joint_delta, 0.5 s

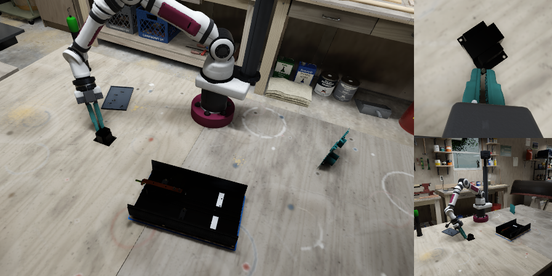R joints 64 55 88 14 64 -154, 270 -322 779, 29 37 -88, 77 -64 -1, 6. Camera 760 214 1432, -67 -20 -72, -36 93 8

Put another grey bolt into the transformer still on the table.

R500505493497502502494
